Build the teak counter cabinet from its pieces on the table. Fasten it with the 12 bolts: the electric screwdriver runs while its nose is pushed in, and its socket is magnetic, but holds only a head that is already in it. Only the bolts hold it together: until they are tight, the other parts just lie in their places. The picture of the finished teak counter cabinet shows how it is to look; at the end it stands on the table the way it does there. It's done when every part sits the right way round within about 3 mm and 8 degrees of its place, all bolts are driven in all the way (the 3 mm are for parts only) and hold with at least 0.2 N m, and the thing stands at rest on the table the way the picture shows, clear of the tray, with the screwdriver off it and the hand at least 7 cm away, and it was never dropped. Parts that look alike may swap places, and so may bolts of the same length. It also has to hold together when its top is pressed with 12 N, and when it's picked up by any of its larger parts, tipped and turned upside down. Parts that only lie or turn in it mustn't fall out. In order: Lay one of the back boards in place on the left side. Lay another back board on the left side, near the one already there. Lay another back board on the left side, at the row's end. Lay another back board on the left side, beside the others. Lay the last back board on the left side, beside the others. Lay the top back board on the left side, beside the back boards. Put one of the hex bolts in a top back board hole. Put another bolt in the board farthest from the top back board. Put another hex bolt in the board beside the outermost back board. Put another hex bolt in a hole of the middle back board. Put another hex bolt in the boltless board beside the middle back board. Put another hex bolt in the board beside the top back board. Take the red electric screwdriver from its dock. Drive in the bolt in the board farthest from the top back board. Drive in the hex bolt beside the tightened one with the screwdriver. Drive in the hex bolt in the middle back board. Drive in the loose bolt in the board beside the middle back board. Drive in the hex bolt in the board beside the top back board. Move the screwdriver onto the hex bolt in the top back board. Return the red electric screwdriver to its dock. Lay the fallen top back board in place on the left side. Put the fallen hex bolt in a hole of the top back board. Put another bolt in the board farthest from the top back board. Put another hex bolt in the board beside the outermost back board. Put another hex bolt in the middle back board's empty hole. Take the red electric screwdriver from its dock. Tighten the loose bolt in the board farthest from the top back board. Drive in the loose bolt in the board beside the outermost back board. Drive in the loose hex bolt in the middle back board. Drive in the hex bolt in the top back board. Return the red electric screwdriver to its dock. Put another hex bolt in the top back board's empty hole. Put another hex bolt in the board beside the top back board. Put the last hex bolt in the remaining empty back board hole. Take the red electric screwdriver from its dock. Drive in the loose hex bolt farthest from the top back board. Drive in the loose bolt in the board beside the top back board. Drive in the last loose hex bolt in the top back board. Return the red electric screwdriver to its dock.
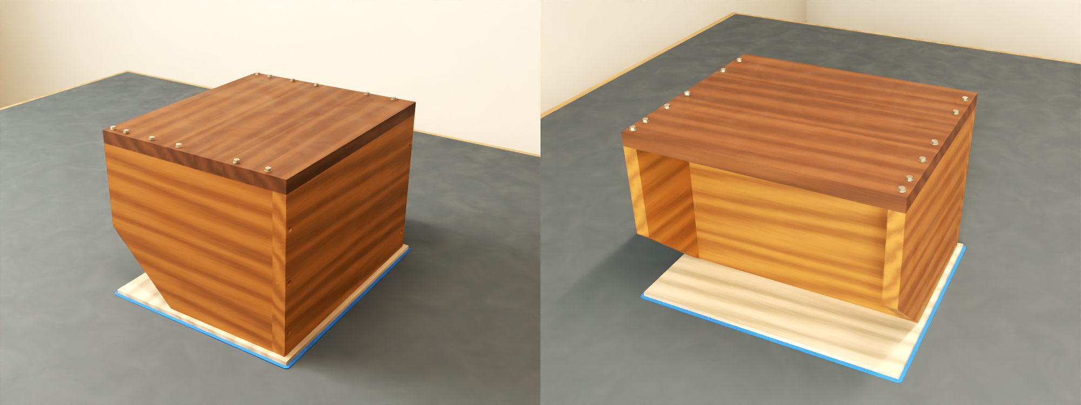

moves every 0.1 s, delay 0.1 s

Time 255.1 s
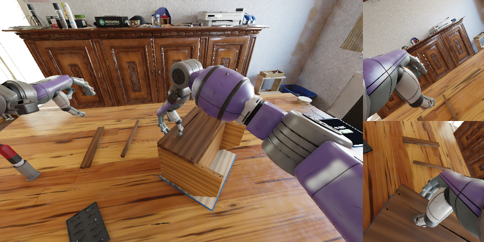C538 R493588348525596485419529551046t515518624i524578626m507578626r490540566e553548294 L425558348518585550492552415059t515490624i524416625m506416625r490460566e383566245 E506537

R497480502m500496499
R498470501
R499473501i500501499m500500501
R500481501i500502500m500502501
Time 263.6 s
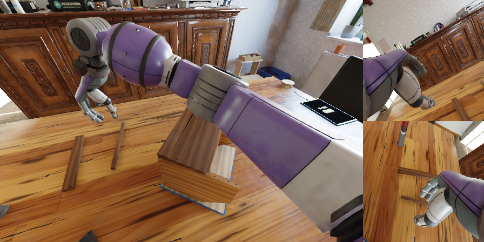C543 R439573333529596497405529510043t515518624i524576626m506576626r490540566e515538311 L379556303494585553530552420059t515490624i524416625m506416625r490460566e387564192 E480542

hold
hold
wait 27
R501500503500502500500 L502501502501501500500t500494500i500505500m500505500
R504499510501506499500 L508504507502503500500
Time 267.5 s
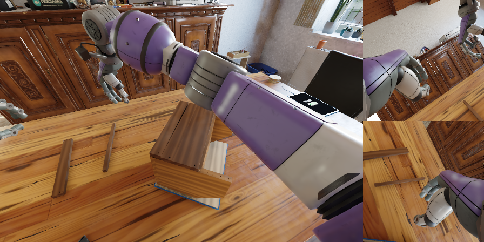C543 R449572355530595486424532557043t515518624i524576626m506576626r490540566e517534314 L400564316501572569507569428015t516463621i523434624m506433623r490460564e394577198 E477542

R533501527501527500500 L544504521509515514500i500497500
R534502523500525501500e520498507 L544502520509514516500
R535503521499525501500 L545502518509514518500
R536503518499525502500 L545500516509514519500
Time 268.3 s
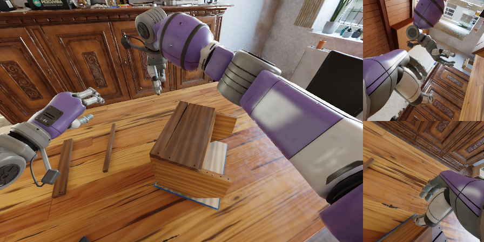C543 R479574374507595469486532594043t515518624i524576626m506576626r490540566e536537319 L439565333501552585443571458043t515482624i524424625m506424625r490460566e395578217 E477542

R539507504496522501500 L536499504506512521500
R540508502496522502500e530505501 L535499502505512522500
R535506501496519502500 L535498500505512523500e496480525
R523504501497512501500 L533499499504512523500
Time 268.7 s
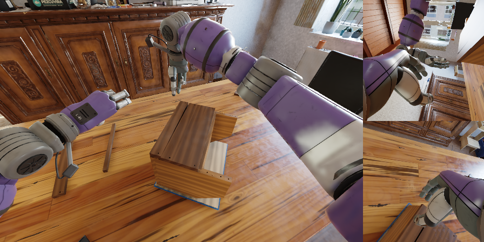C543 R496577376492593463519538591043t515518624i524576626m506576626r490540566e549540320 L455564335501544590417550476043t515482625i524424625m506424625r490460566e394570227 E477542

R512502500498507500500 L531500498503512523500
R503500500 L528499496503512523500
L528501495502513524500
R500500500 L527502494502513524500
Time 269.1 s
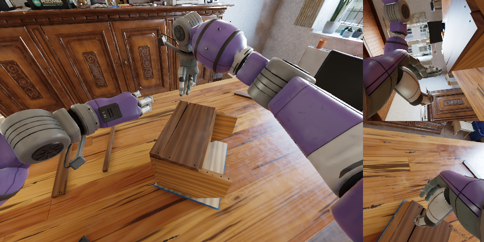C543 R503577376487591462530541586043t515518624i524576626m506576626r490540566e553540319 L469563334502539592402518495043t515482624i524424625m506424625r490460566e393560238 E477542

L524503493501514523500
L520503492500514522500
L517503491499513522500
L516504490498513522500
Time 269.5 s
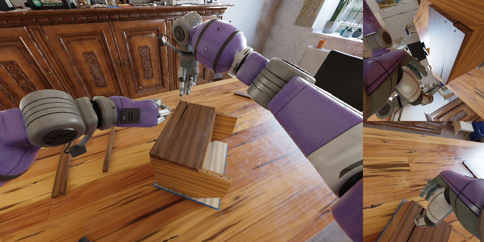C543 R503577376487591462529541587043t515518624i524576626m506576626r490540566e553540319 L480565331507538592403482515043t515482624i524424625m506424625r490460566e395547248 E477542

L514505491497514521500
L512505491497515520500
L510505490496515520500
L507505489495515521500
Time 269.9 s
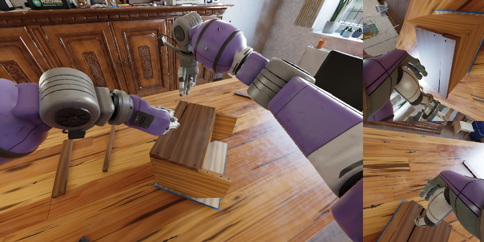C543 R503577376487591462529541587043t515518624i524576626m506576626r490540566e553540319 L486567327513544589419453535043t515482625i524424625m506424625r490460566e400535256 E477542

L505506489494516520500
L503506490493517520500
L501507490492517519500
L499507490492516518500
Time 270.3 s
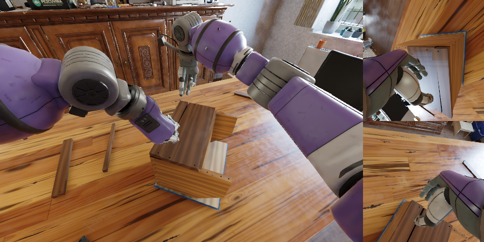C543 R503577376487591462529540587043t515518624i524576626m506576626r490540566e553540320 L489570322519556581448436556043t515482625i524424625m506424625r490460566e406527262 E477542

L497506490491517518500
L496506490490517518500
L495505491489517517500
L493505492489516515500
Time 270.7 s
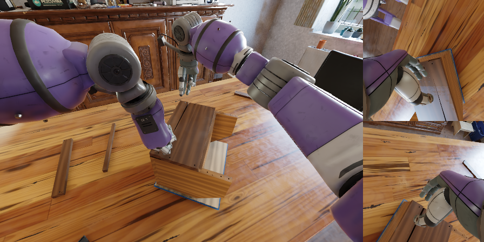C543 R503577376487591462529540587043t515518624i524576626m506576626r490540566e553540320 L488574317521571567483435574043t515482625i524424625m506424625r490460566e414522268 E477542

L491504493488515514500e518492509
L490504493487515514500
L492504493489514513500
L494504495492511510500
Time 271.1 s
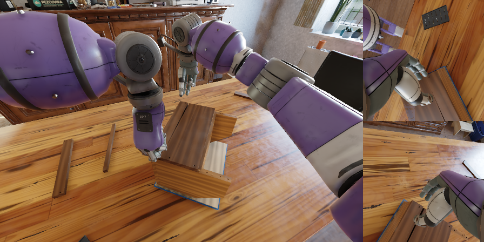C543 R502578376487591462529540587043t515518624i524576626m506576626r490540566e552540320 L484577313518586548516450585043t515482625i524424625m506424625r490460566e422520272 E477542

L496501497495506506500
L498501499
hold
hold
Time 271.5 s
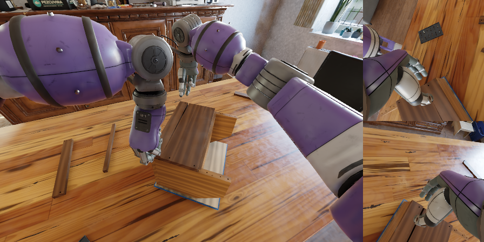C543 R502578376487591462529541587043t515518624i524576626m506576626r490540566e552540320 L482578311514591538530459586043t515482625i524424625m506424625r490460566e426520274 E477542

hold
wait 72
R500502500 L500501500
R500504499 L500504500
R500508499 L500508501
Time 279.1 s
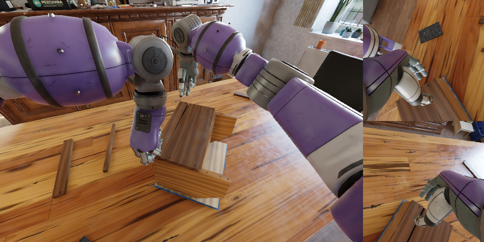C543 R502579376487591462529540587043t515518624i524576626m506576626r490540566e552541320 L482579311514591538529459586043t515482625i524424625m506424625r490460566e426520274 E477542

R499511499 L500511502
R499512498 L499512502
R499512498 L499512502
R499510498 L500511502
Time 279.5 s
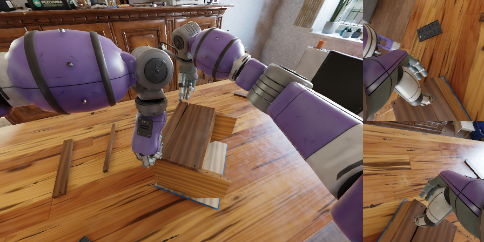C543 R502583376487591462529540587043t515518624i524576626m506576626r490540566e553543319 L482583312514591538529459586043t515482625i524424625m506424625r490460566e426522275 E477542

R498508497 L500509502e502501501
R498505497 L500506503
R499503497 L500502504
R499501497 L501501504
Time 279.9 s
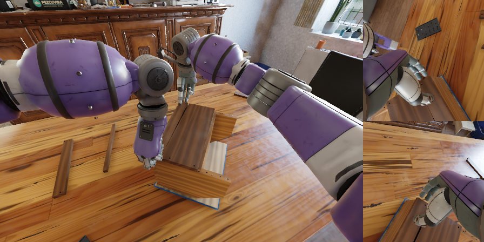C543 R501587374487591462529540587043t515518624i524576626m506576626r490540566e554545319 L482587313514591538529459586043t515482625i524424625m506424625r490460566e427524275 E477542

R499500496 L502500504
R499500496 L501500503
R499500497 L501499503
R499499497 L501499503m500501500
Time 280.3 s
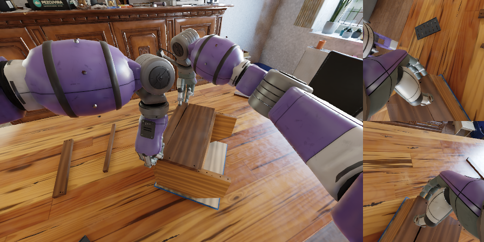C543 R501587373487592462529540587045t515518624i524577626m506577626r490540566e555546319 L482587314514591538529459587044t515482625i524423625m506423625r490460566e428524276 E477542

R499498497m500498499 L501498502m500502500
R499498498i500497499m500496499 L501497502i499503500
R499497498i500496499 L501497501i499504500m500504499
R499497498i500495499m500495499 L500497501i499505500m500505499
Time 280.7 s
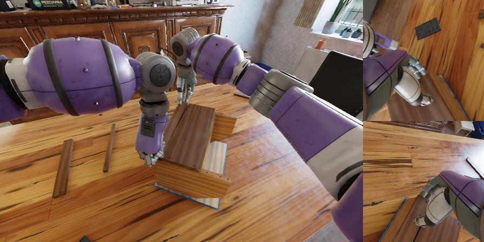C543 R501586373487592462530540587046t515517624i524579625m506579626r490540566e555546319 L482586315514592538530460587046t515482624i524421626m506421626r490460566e428524276 E477542

R499498498m500494499 L500497501i500506499
R499499498i500495500m500494499 Li500506499m500506499
R499499498i499494500m500494499 Li500507499
R500500498m500493499 Lm499506499
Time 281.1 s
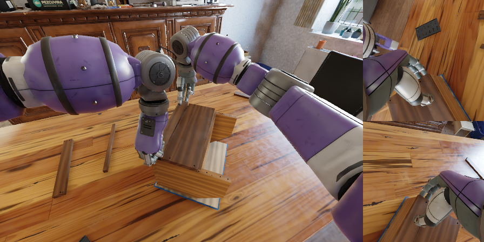C543 R501585373487592462530540587046t515517624i524578625m506578625r490540566e555545319 L482586314513592538530460587045t515482624i524422625m507422626r490460566e428524276 E477542

Li499507499m499506499
R500500497i499493499m500493499 Lm499507499
Rm500493499 L500499501i499507499
R499501496 Li499507499m500507498
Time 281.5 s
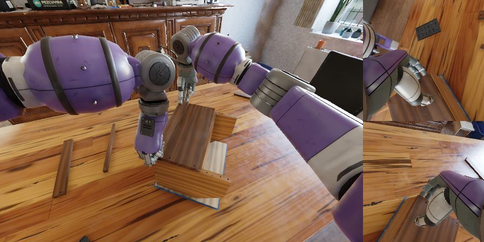C543 R502585372487592462530540587045t515517624i524577625m507577625r490540566e556545319 L482586314513592538530460587045t515482624i524423625m506423626r490460566e428524276 E477542

R499501496m500493499 Li500507499
Ri500493500 L501500502
R499501497
R499502497m500492498 L501501502i499507500
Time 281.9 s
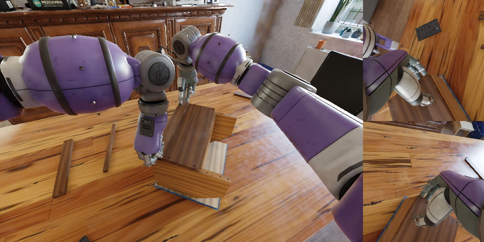C543 R502585372487592462530540587044t515517624i524577626m507577626r490540566e556545319 L482585314513592538530460587044t515482625i524424625m506424625r490460566e428523276 E477542

R498503497i499493499m499492499 L501502502m500507499
R498503497 L501503503
R498503498 L501503502
R498503498t500496500i500501499m500498498 L501503502t500505500i500500499m500502499
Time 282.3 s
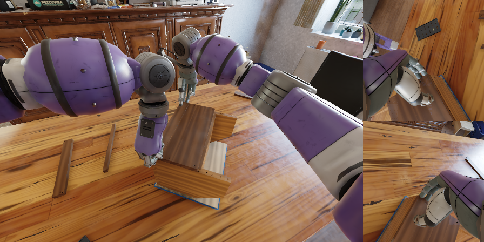C543 R502586372487592462530540587043t515517624i523574626m506576626r490540566e556546318 L482586314513592538530460587043t515482625i523425626m506423625r490460566e428524276 E477542

R498503498t500490500i500508500m500505499 L500502502t500510500i500492500m500495500
R499503499t500489500i500512500m500508499 L500501501t500511500i500489500m500492500
Ri500511500m500509500 Lt500507500i500489500m500491500
R500500502m500507500 L499500498m500493500
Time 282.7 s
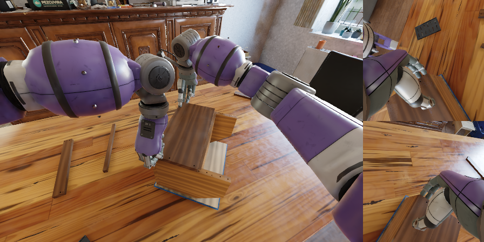C543 R502587372487592462529540587060t515508624i524583625m506582625r490540566e556546318 L482587314514591538529459587060t515492625i523417626m506418625r490460566e428524276 E477542

R500499503i500502500
L499500498
R501499502 L499500498
L499500498
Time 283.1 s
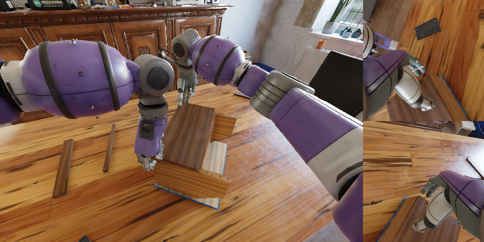C543 R502587372487591462529541587066t515506624i524587625m506587625r490540566e556546319 L482587313514591538529459586066t515494625i524412625m506413625r490460566e427524276 E477542

R501499502 L499499498
R501498502 L500498498
R501495501 L500495499
R500492500 L500491499
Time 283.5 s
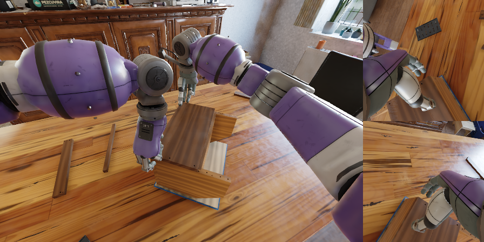C543 R502586373487591462529541587066t515506624i524587625m506587625r490540566e555546319 L481586312514591539529459586066t515494625i524412625m506413625r490460566e426524275 E477542

R500488500 L500487499
R500484500 L500485499
R500483501 L500484500
R500486501 L500486500e501489499
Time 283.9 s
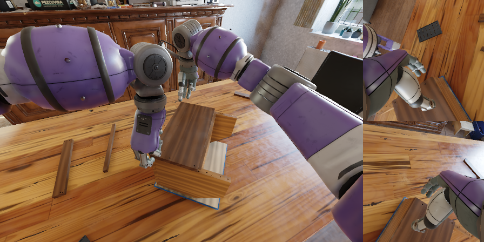C543 R502580373487591462529540587066t515506624i524587625m506587625r490540566e555543319 L481581312514591539529459586066t515494625i524412625m506413625r490460566e426522275 E477542

R500489500e500494502 L500488500
R500492499 L500491500
R500493501
R500502500
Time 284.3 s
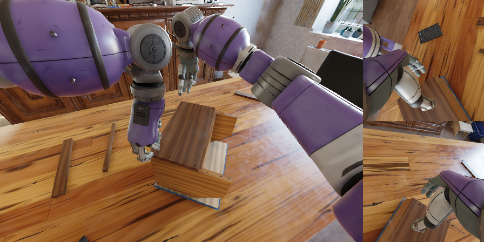C543 R503574373487592462529540587066t515506624i524587625m506587625r490540566e555539320 L481575312514591539529459586066t515494625i524412625m506413625r490460566e426516274 E477542

hold
hold
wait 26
B500500501
B500502507
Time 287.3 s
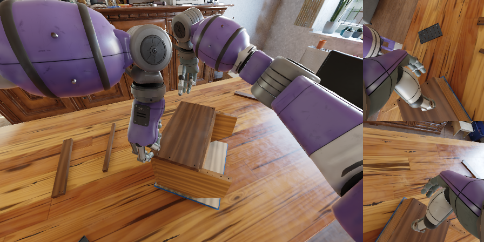C543 R503575373487591462529541587066t515506624i524587625m506587625r490540566e555539319 L481575312514591538529459586066t515494625i524412625m506413625r490460566e426516274 E477542

B501504518
B502506530
L499500500 B502509540
B502511549
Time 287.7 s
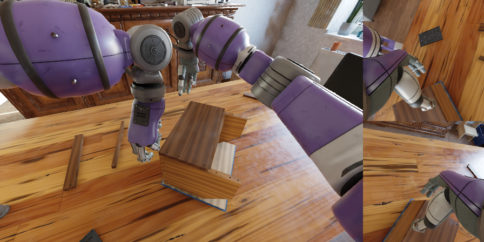C543 R502575373487591462529541587066t515506624i524587625m506587625r490540566e557539319 L481575312514591538529459586066t515494625i524412625m506413625r490460566e428516275 E477542

B503513558
B503515565
B503516570
B503517575
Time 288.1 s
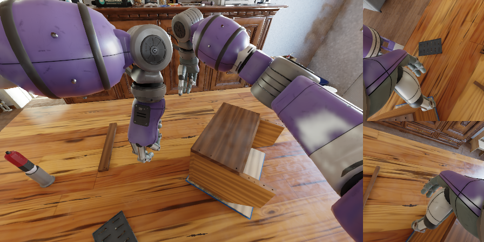C543 R503575373487591462529541587066t515506624i524587625m506587625r490540566e558539318 L481575312514591538529459586066t515494625i524412625m506413625r490460566e429516276 E477542

B503517578
B503518579
B504517577
B504516572
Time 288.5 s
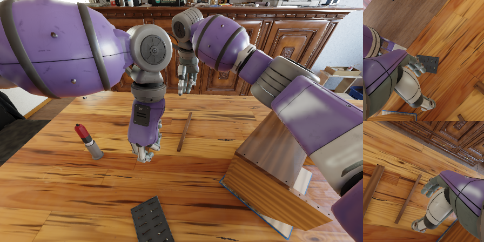C543 R503575373487591461529541587066t515506624i524587625m506587625r490540566e559539318 L481575312514591539529459586066t515494625i524412625m506413625r490460566e429516276 E477542

B503515569
B502514562
B502512555
B502510546
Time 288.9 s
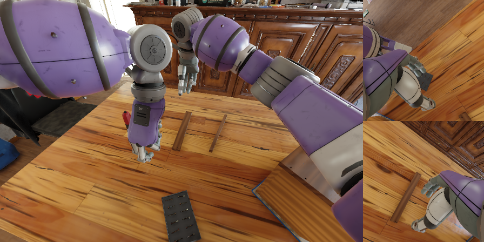C543 R503575373487591462529541587066t515506624i524587625m506587625r490540566e558539319 L482575312514591539529459586066t515494625i524412625m506413625r490460566e429516275 E477542

B502509538
B502506526
B501503515
hold
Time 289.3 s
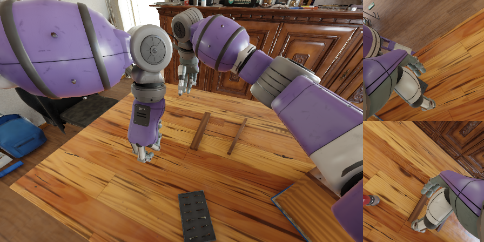C543 R503575373487591462530540587066t515506624i524587625m506587625r490540566e556539319 L482575312514591538529459586066t515494625i524412625m506413625r490460566e427516274 E477542

hold
hold
hold
hold
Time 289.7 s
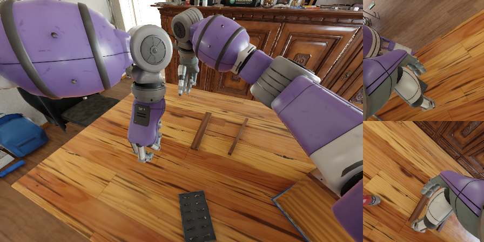C543 R503575373487591462529540587066t515506624i524587625m506587625r490540566e554539319 L481575312514591538529459586066t515494625i524412625m506413625r490460566e426516274 E477542

hold
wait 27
Rt500503500i500498500m500498500
R502504501501497500500t500506500 L503500501502498498500
R504508502502493501500t501513500i500494500m500494500r500500498 L507500503504495495500
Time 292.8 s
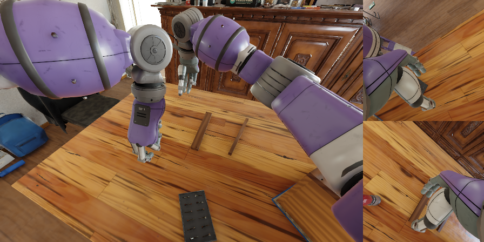C543 R503575373487591462529541587066t515506624i524587625m506587625r490540566e555539319 L481575312514591538529459586066t515494625i524412625m506413625r490460566e426516274 E477542

R508515503503488502500t500501500i500499500m500499500r500500501 L512500505507492491500
R510520504505482503500t500497500r500500501 L517500508510489487500
R512524505506479503500r500500501 L520500509511487484500
R514527505507477503500 L522499510512485482500
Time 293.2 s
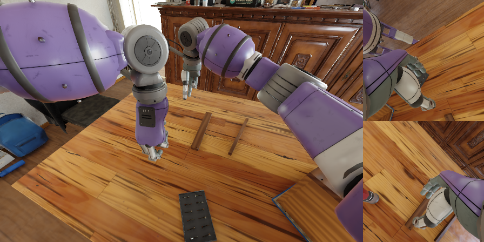C543 R506581375491593464512537592057t515512624i524584625m506584625r490540566e561543318 L487575314520585549513448584066t515494625i524412625m506412625r490460566e423518273 E477542

R515528504507476503500 L520499511512484481500e485509493
R514528504506476504500m500500501 L518498511511484480500
R514527505506476504500 L515498511509485480500
R514527505507478503500 L513498511508486480500
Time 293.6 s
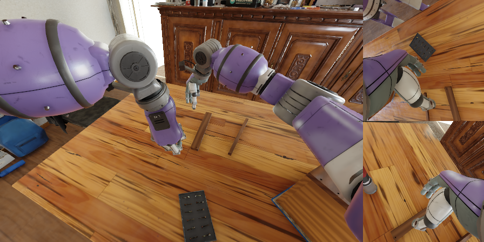C543 R512593377499596472476527593061t515509624i524585625m506585625r490540566e571550314 L496574320527568569477435573066t515494625i524412625m506412625r490460566e418523270 E477542

R514526505507478503500 L511497511507486480500
R515528504507476503500 L509496511506485479500e487515492
R515527504507476503500 L506495511505485479500
R514527504506477503500 L505496511504487480500
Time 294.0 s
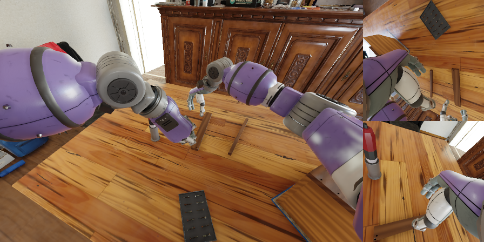C543 R518605379502598482444516581061t515509624i524585625m506585626r490540566e577556310 L501572325528552581444440557066t515494625i524412625m506412625r490460566e412530267 E477542

R514527505506477503500 L502496511503487479500
R514528505507476504500 L499496511502486478500
R513526504507477504500 L496496511501487477500
R512523504506479503500 L494497510500487477500
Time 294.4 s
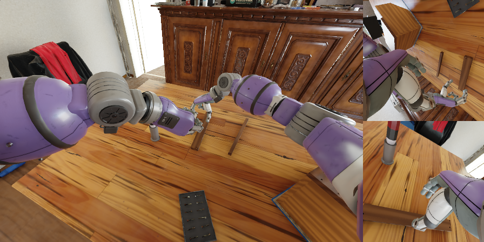C543 R525617382502600493419506558061t515509624i524585625m506585626r490540566e578561308 L502569331524540589417461540066t515494625i524412625m506412625r490460566e408540263 E477542

R509517503505485501500 L491497510499487477500
R505510501503491500500 L489497509498488478500
R502504501501496500500 L486496508497489478500
L483497508496489477500
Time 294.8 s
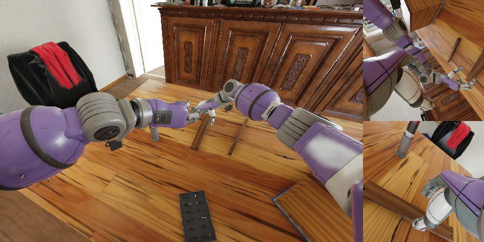C543 R528624383500600500408500538061t515509624i524585625m506585626r490540566e574564308 L498567335520534592403493523066t515494625i524412625m506412625r490460566e405555257 E477542

R500500500 L479498508495488477500
L476498507494488477500
L474498505494489477500
L473500503494490479500
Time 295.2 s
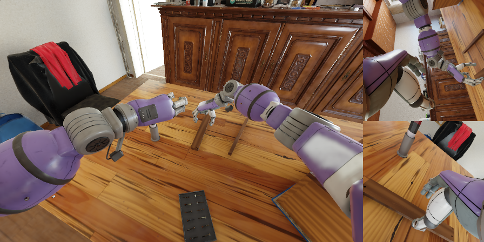C543 R528625383500600500407500537061t515509624i524585625m506585626r490540566e574564308 L489566338516536592404529505066t515494625i524412625m506412625r490460566e405569248 E477542

L470501501493490480500
L467501500492489478500
L462501499491489478500
L460501498490489479500
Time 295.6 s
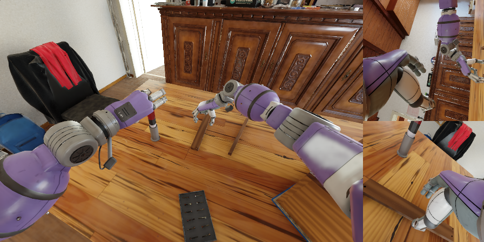C543 R528625383500600500407500537061t515509624i524585625m506585626r490540566e574564308 L476566339514541590420558486066t515494625i524412625m506412625r490460566e406580237 E477542

L458501496490489479500
L458502493490489481500
L456501491490489483500
L453501489489488483500
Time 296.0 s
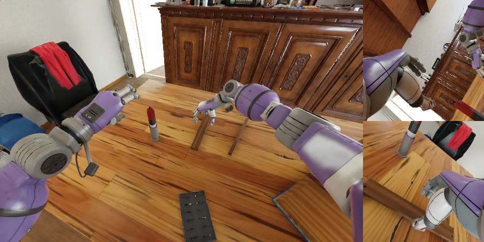C543 R528625383500600500407500537061t515509624i524585625m506585626r490540566e574564308 L457567337515550585445575465066t515494625i524412625m506412625r490460566e406587226 E477542

L453501487489487484500
L454502485490487485500
L456502484490488487500
L457502484490488490500e497501482
